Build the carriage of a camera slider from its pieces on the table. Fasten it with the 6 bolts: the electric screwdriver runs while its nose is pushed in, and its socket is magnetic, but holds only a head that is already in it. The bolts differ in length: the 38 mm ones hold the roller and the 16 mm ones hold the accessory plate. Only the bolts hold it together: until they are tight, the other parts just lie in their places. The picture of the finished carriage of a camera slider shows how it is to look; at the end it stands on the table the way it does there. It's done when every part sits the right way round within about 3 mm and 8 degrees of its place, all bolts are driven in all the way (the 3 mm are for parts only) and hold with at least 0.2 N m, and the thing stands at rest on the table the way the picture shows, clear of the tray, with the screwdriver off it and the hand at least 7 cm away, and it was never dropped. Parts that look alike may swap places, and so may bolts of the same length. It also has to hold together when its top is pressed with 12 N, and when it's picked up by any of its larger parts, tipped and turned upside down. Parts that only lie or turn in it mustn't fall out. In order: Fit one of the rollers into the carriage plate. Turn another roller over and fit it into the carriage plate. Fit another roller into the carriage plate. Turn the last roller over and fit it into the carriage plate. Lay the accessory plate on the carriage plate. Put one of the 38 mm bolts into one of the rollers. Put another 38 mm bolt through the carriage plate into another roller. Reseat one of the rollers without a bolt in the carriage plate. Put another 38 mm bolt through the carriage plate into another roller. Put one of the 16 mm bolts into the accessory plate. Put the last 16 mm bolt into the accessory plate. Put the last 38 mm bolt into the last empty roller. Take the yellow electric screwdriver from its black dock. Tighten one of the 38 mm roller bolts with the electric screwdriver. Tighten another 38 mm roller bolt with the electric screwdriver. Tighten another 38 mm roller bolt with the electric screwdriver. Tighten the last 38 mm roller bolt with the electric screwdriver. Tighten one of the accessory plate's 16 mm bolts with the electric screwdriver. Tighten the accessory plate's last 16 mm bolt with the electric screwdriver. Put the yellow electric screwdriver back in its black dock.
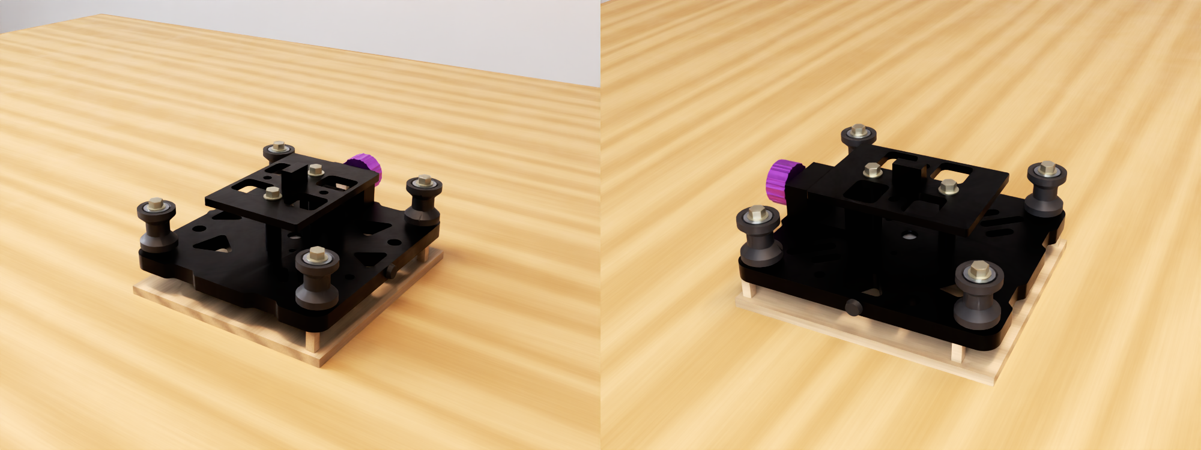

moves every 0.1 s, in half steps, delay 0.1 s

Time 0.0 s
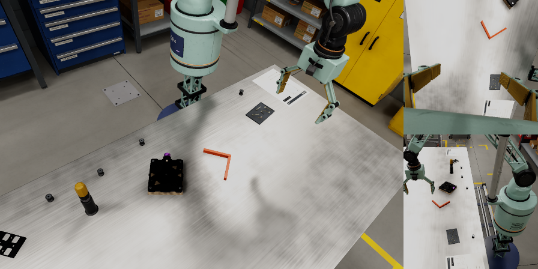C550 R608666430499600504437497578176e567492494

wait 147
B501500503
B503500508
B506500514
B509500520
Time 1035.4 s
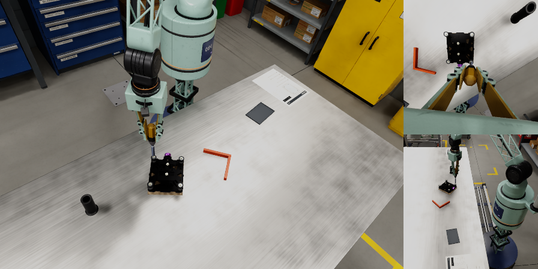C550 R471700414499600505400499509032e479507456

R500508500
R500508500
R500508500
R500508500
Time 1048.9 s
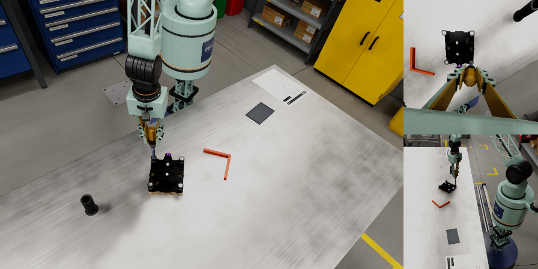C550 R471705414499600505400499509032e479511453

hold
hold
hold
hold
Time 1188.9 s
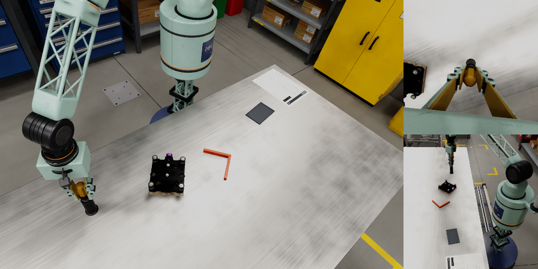C550 R417718358497600502401497484032e450553437

hold
hold
hold
hold
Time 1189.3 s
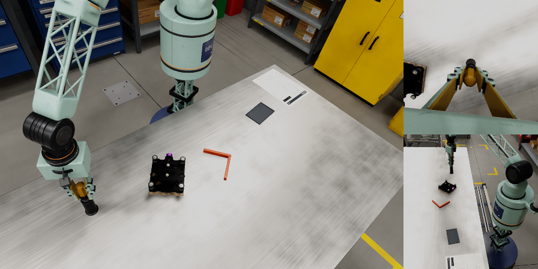C550 R417718358497600502401497484032e450553437

hold
R500500500500500500524
hold
hold
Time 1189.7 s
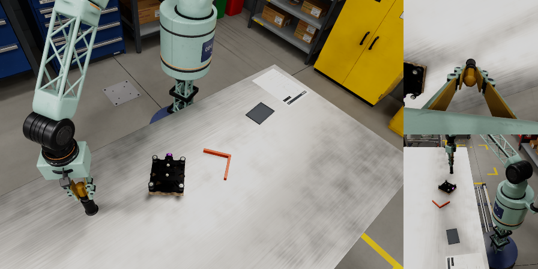C550 R417718358497600502401497484039e450553437

hold
R500496500
R500480500
R501458502
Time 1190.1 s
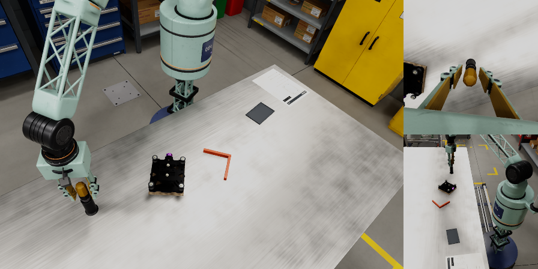C550 R417717358497600502401497484057e450553437

R503430501
R502412499
R500406500
R496416500
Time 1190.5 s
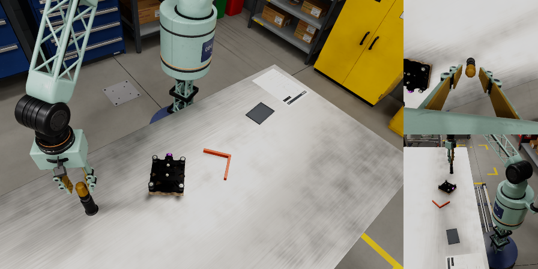C550 R417702358496600501401497484057e451543441

R496450500
hold
hold
hold
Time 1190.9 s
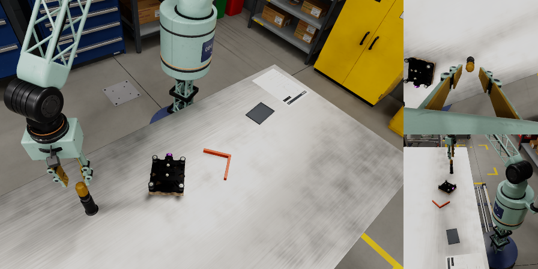C550 R417694358497600502401497484057e452536444

R500498500
hold
hold
hold
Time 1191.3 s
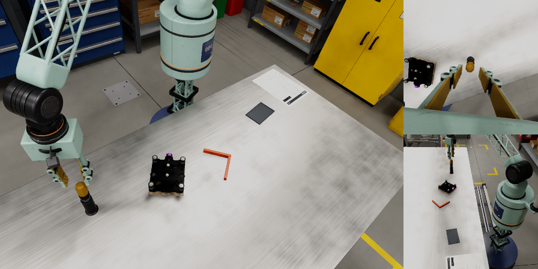C550 R417694358497600502401497484057e452537444

hold
hold
hold
hold
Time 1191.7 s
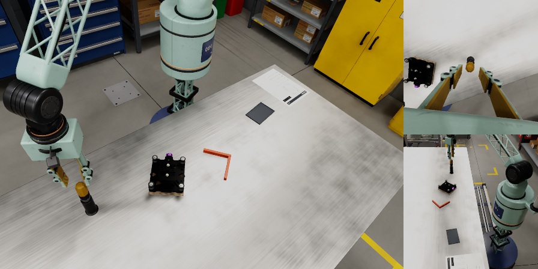C550 R417694358497600502401497484057e452537444

done
